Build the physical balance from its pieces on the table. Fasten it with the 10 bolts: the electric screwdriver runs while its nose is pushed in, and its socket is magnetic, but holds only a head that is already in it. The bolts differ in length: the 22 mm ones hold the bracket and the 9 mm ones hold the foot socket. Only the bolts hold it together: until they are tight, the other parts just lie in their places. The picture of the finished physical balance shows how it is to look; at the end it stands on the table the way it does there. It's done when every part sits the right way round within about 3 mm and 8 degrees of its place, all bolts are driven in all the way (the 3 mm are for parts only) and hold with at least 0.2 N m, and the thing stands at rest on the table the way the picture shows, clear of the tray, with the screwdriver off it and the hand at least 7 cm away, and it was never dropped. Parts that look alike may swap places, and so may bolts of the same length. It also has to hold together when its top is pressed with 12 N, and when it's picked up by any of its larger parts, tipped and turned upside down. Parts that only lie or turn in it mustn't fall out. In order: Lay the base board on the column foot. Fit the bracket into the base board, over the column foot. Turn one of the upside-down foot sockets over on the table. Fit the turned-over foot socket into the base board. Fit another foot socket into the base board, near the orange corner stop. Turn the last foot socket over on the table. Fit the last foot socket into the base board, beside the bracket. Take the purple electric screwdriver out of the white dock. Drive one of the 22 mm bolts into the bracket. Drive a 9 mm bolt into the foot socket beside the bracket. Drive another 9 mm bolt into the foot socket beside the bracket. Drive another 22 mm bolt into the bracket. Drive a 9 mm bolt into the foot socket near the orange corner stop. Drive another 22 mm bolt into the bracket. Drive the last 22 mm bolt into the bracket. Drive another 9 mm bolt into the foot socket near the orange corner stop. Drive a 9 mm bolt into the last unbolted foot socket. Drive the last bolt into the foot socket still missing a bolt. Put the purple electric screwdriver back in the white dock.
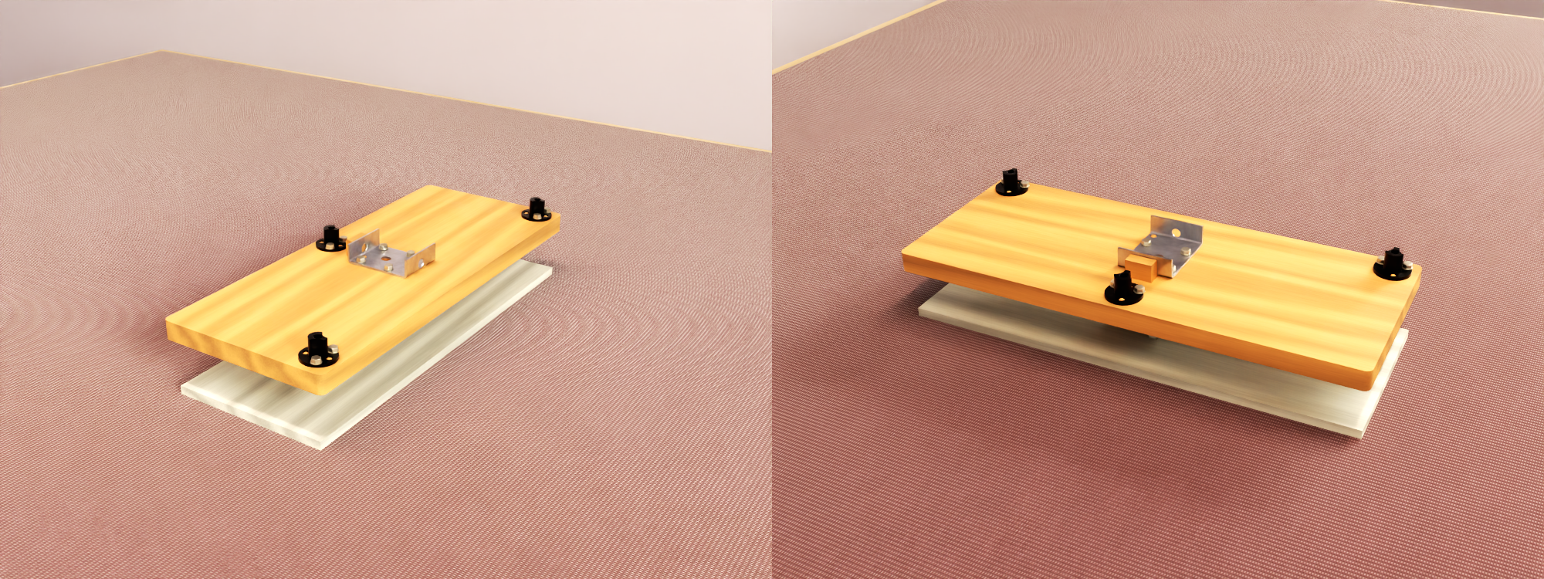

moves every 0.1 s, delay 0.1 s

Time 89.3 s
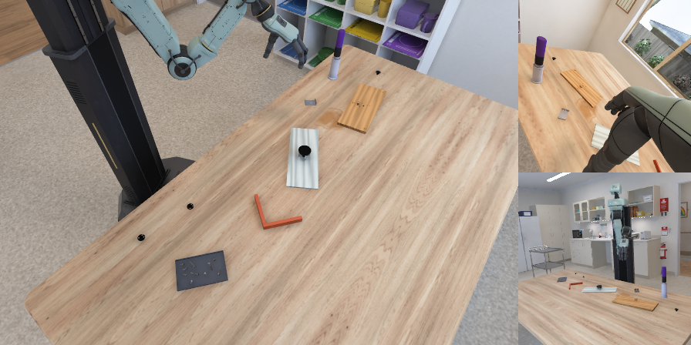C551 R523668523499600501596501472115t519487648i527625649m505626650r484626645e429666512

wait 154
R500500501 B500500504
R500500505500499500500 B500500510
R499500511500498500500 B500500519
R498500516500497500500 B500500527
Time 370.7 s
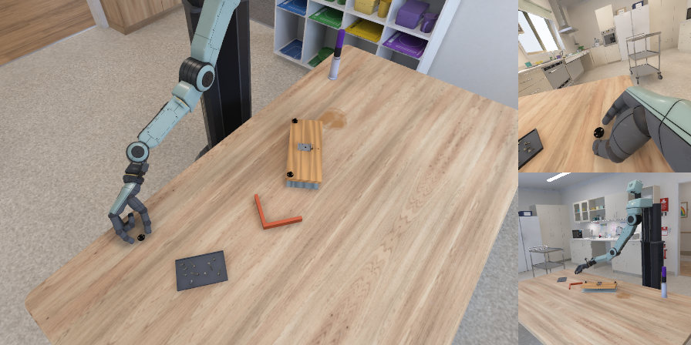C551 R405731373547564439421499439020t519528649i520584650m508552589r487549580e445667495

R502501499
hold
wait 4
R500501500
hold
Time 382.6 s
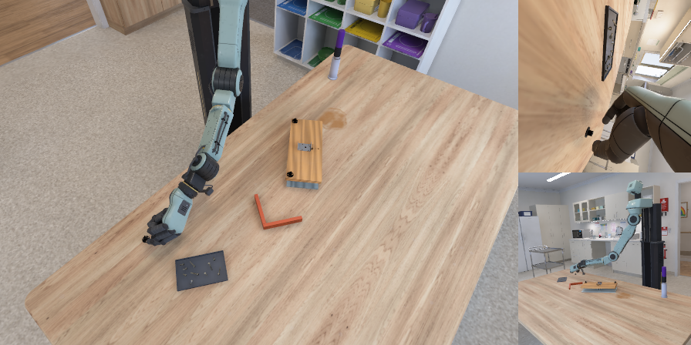C551 R416726372415550485517500401023t520527649i520586650m508552589r487549580e472674493

hold
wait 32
Rt500494502i500505501
Rt500486502i499518502
Rt500474501i499526501
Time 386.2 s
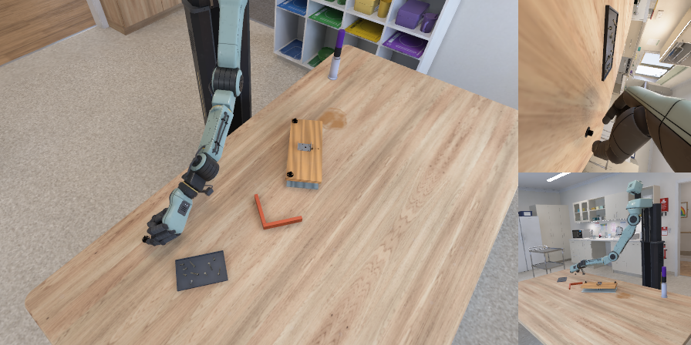C551 R416726372415550485517500401028t519523650i519589651m508553590r487549580e472674493

Rt501472499i500530497
Rt500475497i501521496
Ri501512497
Rt500493498
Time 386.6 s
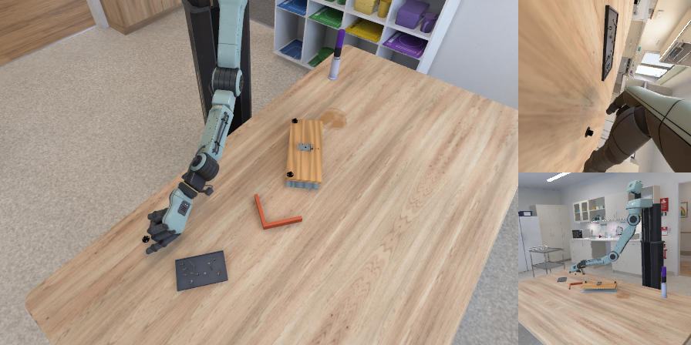C551 R416726372415550485517500401077t520491649i519622649m508553590r487549580e472674493

hold
hold
hold
R500497500t500508501i500491502
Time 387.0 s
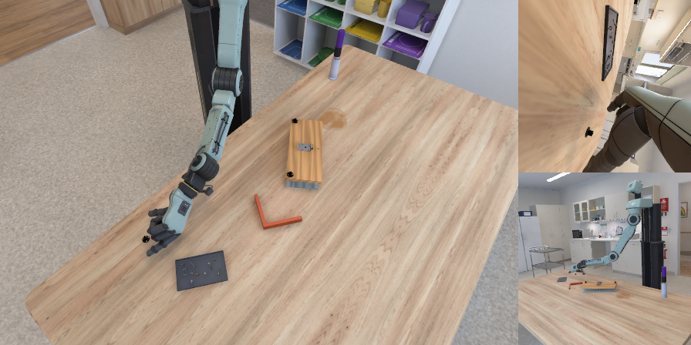C551 R416726372415550485517500401083t520487647i519625648m508553590r487549580e472674493

R499490500t500511502i500488502
R499488500t500513501i500486501
R500493500t500511500i500489500
Rt500510500i500490500
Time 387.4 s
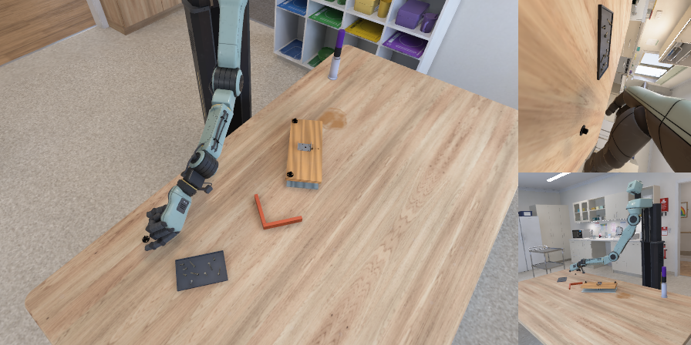C551 R416722372415550485517500401060t520501649i520609650m508553590r487549580e472674494

Rt500509500i500490495
Rt500509496i501489489
Rt500510489i502490484
Rt501510485i502491486
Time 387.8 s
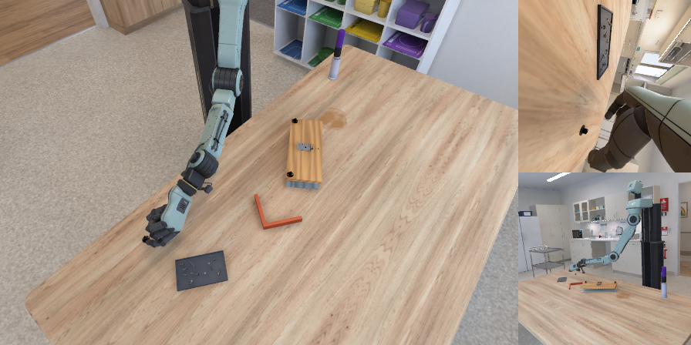C551 R416722372415550485517500401040t520514645i521594639m508553590r487549580e472674494

Rt501507487i502491492
R499500500500501499500t501507490i501491497
R495499501498505496500t501508494i501491499
R490497503496511493500t501510497
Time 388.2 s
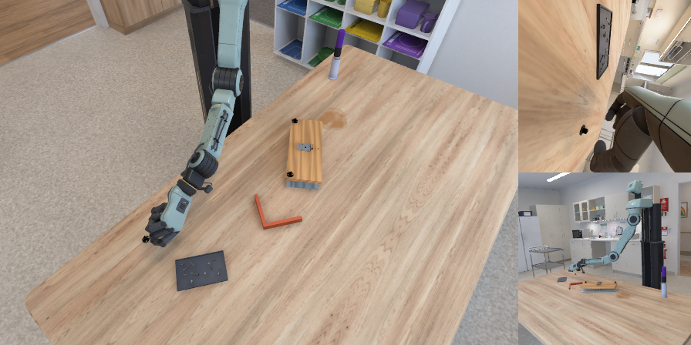C551 R415722372415552487514498401024t522524630i523582631m508553590r487549580e472674493

R487497503494514491500t501508499
R486499503494514490500t500506500
R485499503494514490500t500497499i500497499m500500499
R485498504494514491500t500501498i501492497m500500497r500500497
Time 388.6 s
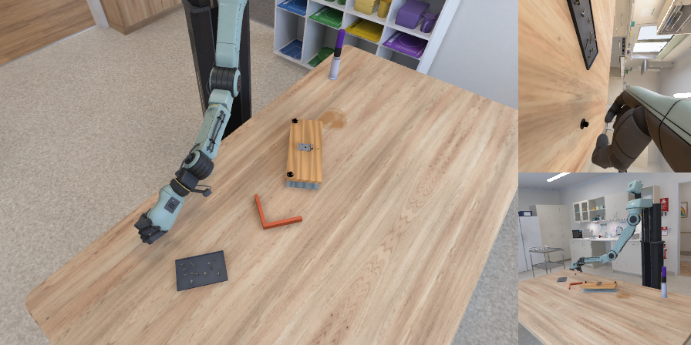C551 R410722374423563500491489401014t522532629i523579630m508553589r487549580e470670489

R485497504495514491500t501507496i502489495m500499496r500500496
R485496504495514490500t501508498i501492497m500500496
R485496503494514490500t500500502i499507503m500500503r500500503
R486497503494514490500m500500503
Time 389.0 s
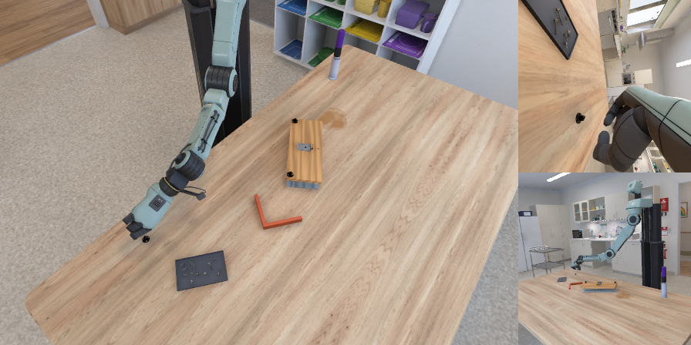C551 R403721376434574509468484407005t523537627i525571628m508552586r487549577e467667484

R486498504494514490500r500500503
R485498505495514491500m500500501
R485497505495514491500
R486498505494514490500
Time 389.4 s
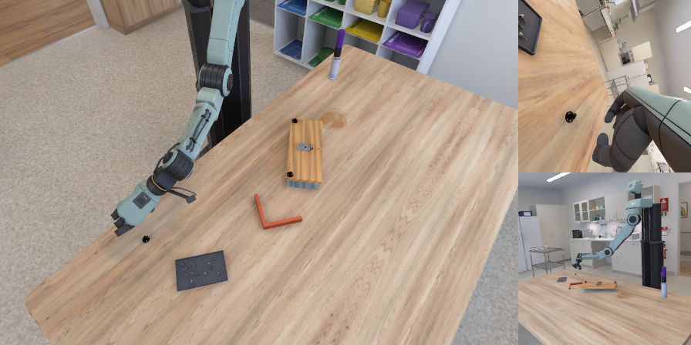C551 R398721379448584516447483417013t522534629i523579631m508552589r487549580e463662480

R486498505494514490500
R486498505495514490500
R485497504494514491500
R485498505494514491500
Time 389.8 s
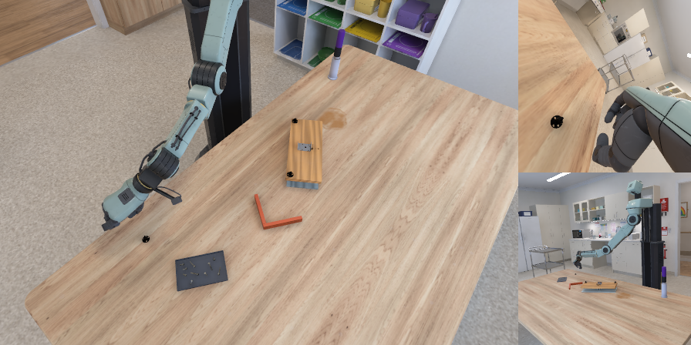C551 R392720381466592517428485433013t522534629i523579631m508552589r487549580e458657476

R485499505494514490500
R484498504494514490500
R484498505495514490500
R484497505494513490500
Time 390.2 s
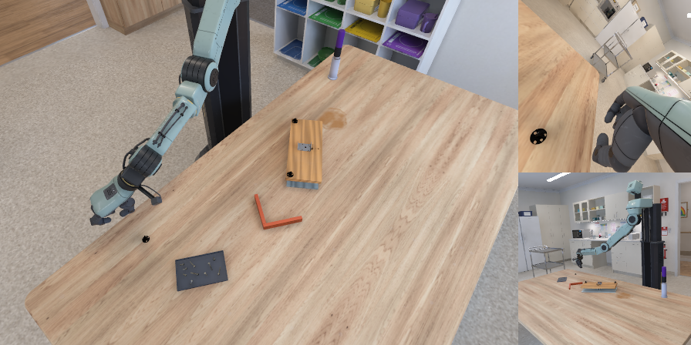C551 R386720382484598514413492451013t522534629i523579631m508552589r487549580e451650472

R485498506494513491500
R486499506495513491500
R490498503496509494500
hold
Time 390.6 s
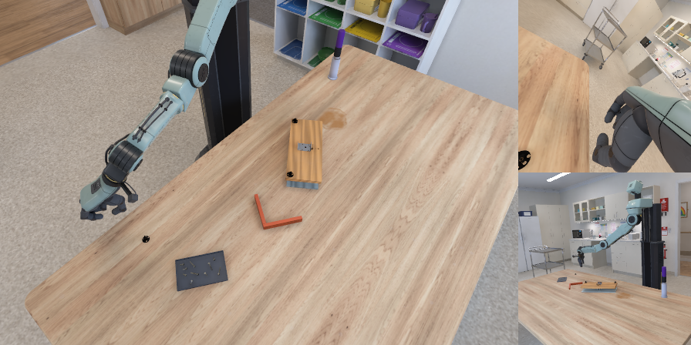C551 R380720384498600508405501468013t522534629i523579631m508552589r487549580e445645470

hold
hold
hold
R500501500
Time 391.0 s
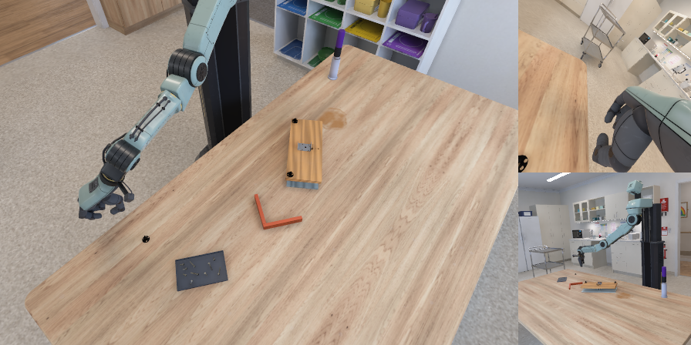C551 R381720384498600508405501468013t522534629i523579631m508552589r487549580e445645470

R500506500e500506499
R500514500e500515499
R501520500e500521500
R500518500e500520500
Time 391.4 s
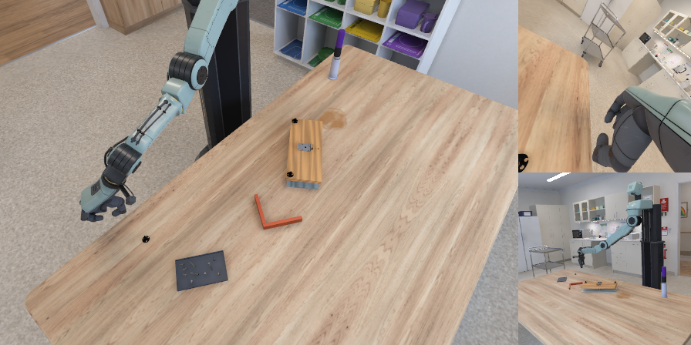C551 R381725384498600508405501468013t522534629i523579631m508552589r487549580e445650470

R500512500e500514499
hold
hold
hold
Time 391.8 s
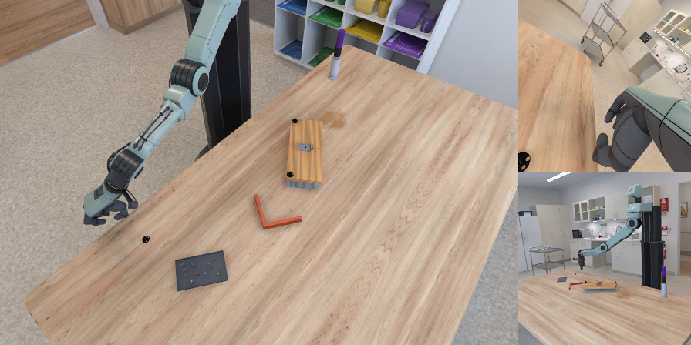C551 R381728384498600508405501468013t522534629i523579631m508552589r487549580e445654470

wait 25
R500500500
hold
hold
hold
hold
hold
hold
hold
hold
hold
hold
hold
hold
R501500500
R508501497499501499500
R516502493497501498500
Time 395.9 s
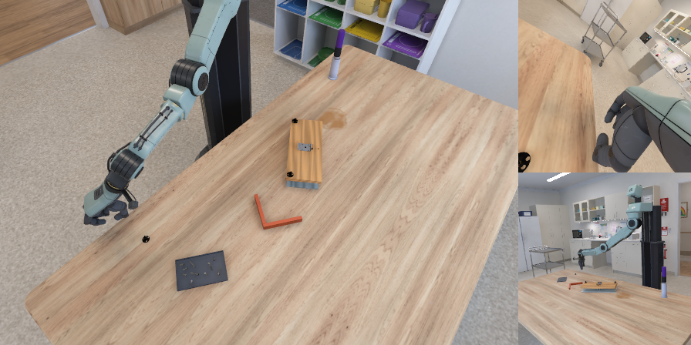C551 R381729384498600508405501468013t522534629i523579631m508552589r487549580e446654470

R524503490495501498500
R530503488493502498500
R535504485492502498500
R537505483492502498500
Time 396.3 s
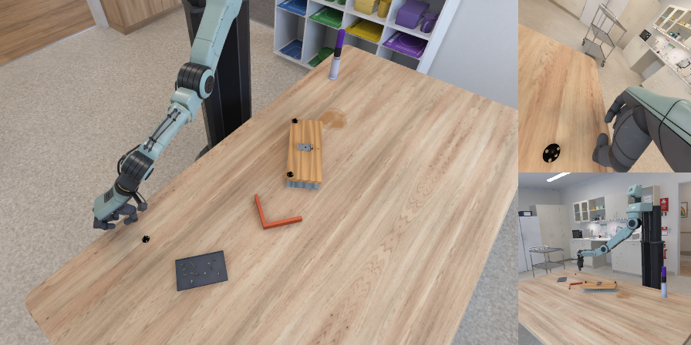C551 R393730379502600499404501471013t522534629i523579631m508552589r487549580e452660472

R534505485493502498500
R529504488494502498500
R521505491495501498500
R514506494497500498500
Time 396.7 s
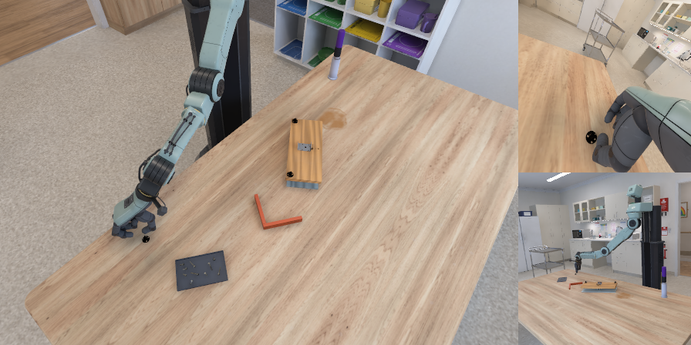C551 R407732372504599489404501473013t522533629i523579631m508552589r487549580e458663473

R506509498499500499500
R502510499
R500510500
R500507500
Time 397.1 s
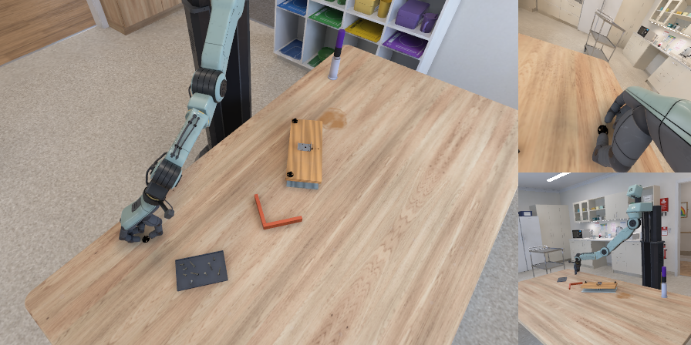C551 R409736371505599487404502473013t522533629i523579631m508552589r487549580e459662472

R500504500
hold
R500504501500500500500
hold
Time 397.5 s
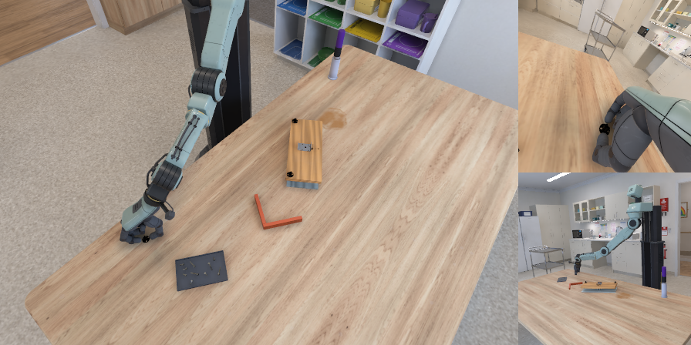C551 R409737371505599487404501473012t522534629i523578630m508552589r487549580e459662472

Ri499501500
hold
Rt500501500i500499500
Rt500505501i500496501
hold
Rt500504500i500496500
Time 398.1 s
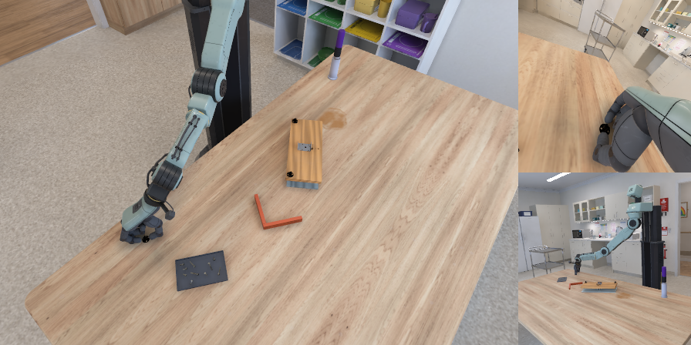C551 R409737371505599486404501474008t522537629i523576630m508552589r487549580e459662472

Ri501495500
hold
Rt500498500i500499500
Rt500500499i500498499m500500497r500500497
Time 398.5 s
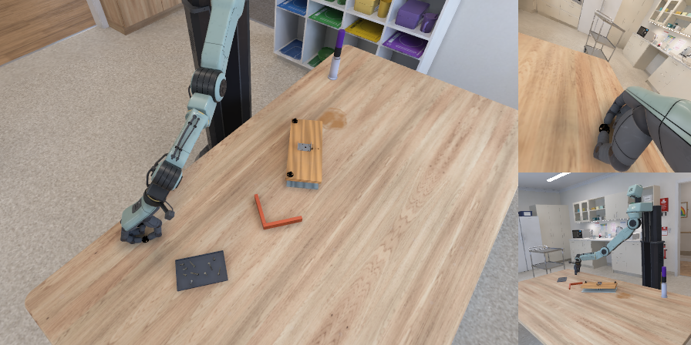C551 R409737371505599486404501474006t522537629i524574631m508552589r487549580e459662472

R501502501t500500499i500499499m500500496r500500496
R502497501t500501500i500498500
R501493501m500500496r500500497
R500490500t500502500r500500497
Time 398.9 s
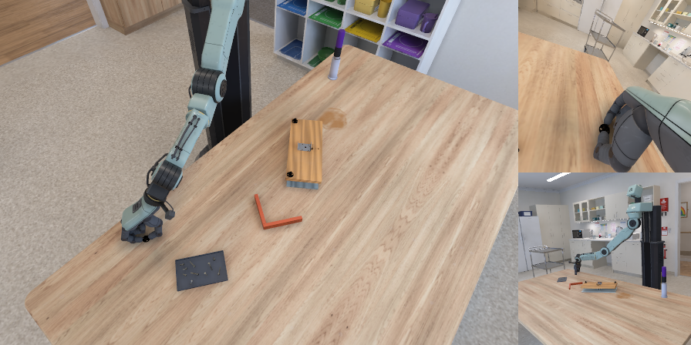C551 R410735371505599487404501473007t522537628i524574630m508552585r487549576e459663473

R500491500i500498499m500500497r500501497
hold
hold
hold
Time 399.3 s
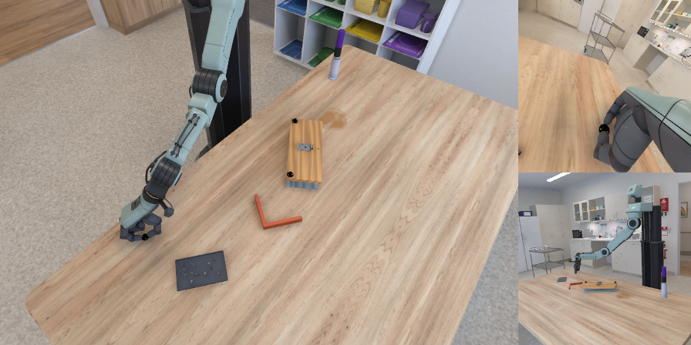C551 R410733371505599487404501473007t522537629i524574630m508552582r487550573e459663473

hold
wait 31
R503497502
R510491506500498500500
R518487511500495500500
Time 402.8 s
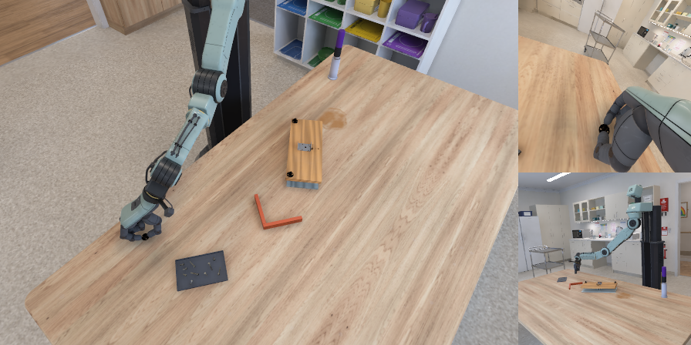C551 R411732372505599487404501473007t522537629i524574630m508552582r487550573e460666475

R524487516500494500500t501502499
R528489519500493500500
R534492522500491500500
R539495524501490499500
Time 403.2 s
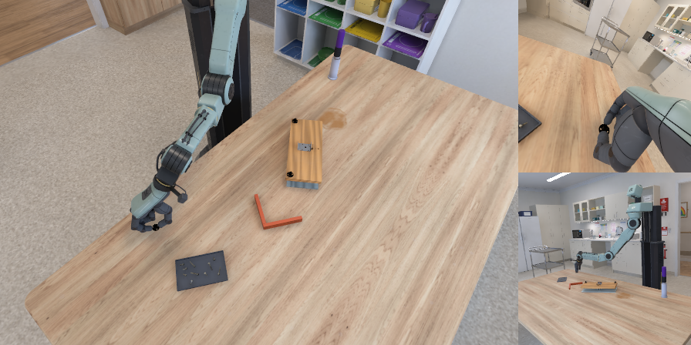C551 R422727379506599487407501463007t523537629i524574630m508552582r487550573e467678488

R541496526501490499500
R542495526500490499500
R541494527500490500500
R541494526501490500500
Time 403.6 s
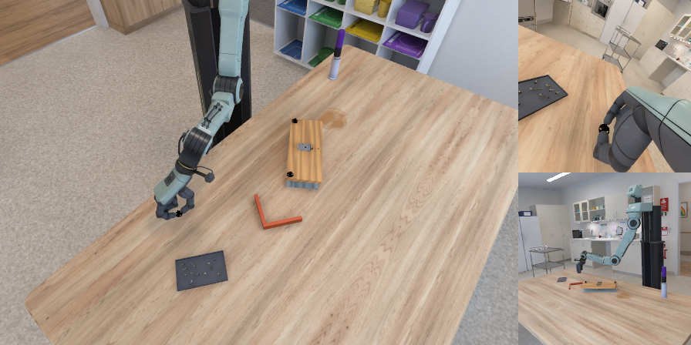C551 R440724391508599487414500450007t523537629i524574630m508552582r487550573e474688502

R542494525501490499500
R542493525501490499500
R541494526501490499500
R541495526501490499500
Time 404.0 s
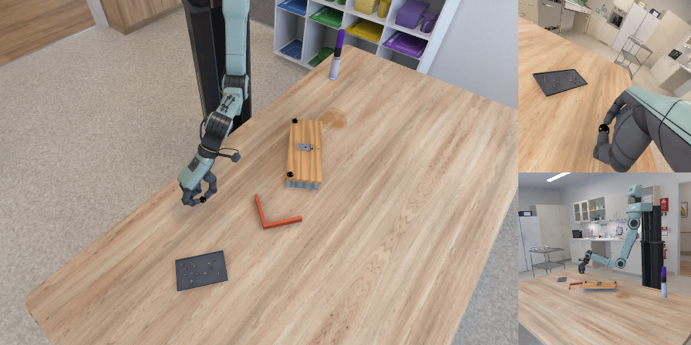C551 R458721403509599489422500437007t523537629i524574630m508552582r487550573e479693515

R541496526501490499500
R541496525500489499500
R541494524500489499500
R541493524501490499500
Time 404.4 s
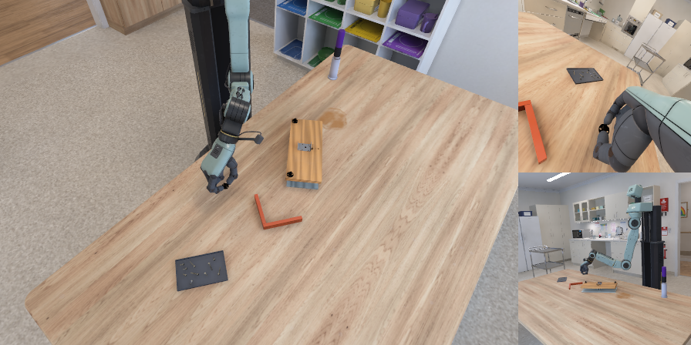C551 R475719414511599490433500426007t523537629i524574630m508552582r487550573e482696526

R542493524501490499500
R542494525501490499500
R541493525501490499500
R541493525501490500500t499502499
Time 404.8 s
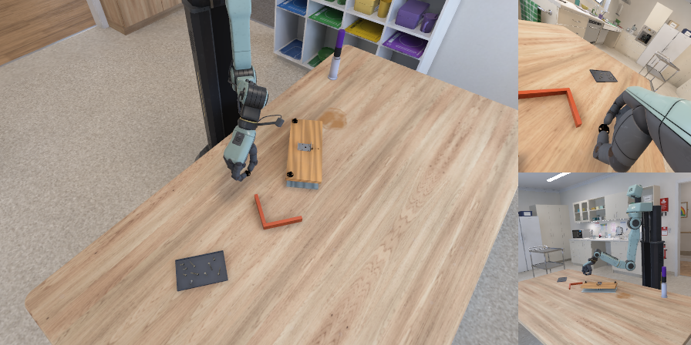C551 R493716426512599493445501417007t523537629i524574630m508552582r487550573e484697535

R541493524500490500500
R541493524500490499500
R540493525501489499500t500502499
R540493526501489499500
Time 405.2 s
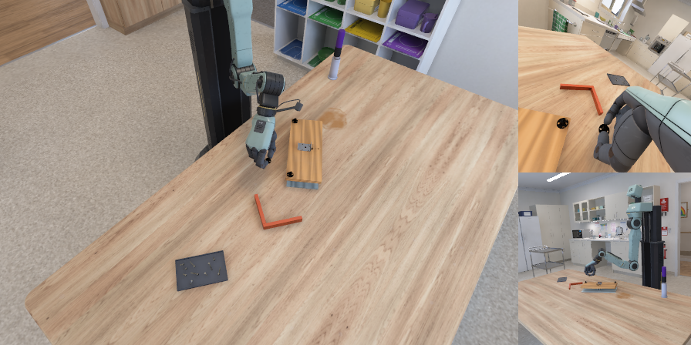C551 R511713437513599494458500409007t522537629i524574630m508552582r487550573e484698540

R541494526501490499500
R541495524501490499500
R541498524501490499500
R539504523501490499500
